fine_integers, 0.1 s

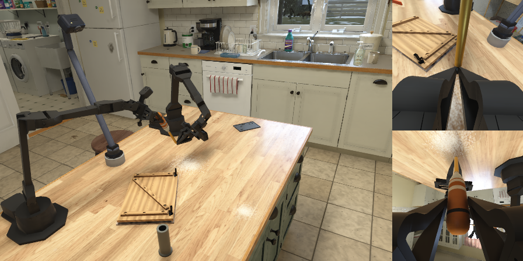R 277 68 271, 32 75 -57, -93 36 -5, 31. L 316 144 120, -41 -72 -57, -88 46 5, 3. Camera 1051 -849 784, -48 76 -44, 86 51 -5
27710,6843,27098,-12991,18374,6122,3097,31604,14394,12040,11782,-18899,5559,251

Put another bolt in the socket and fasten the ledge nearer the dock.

27605,6889,27113,-12983,18370,6104,2657,31580,14395,12088,11423,-19166,5763,186
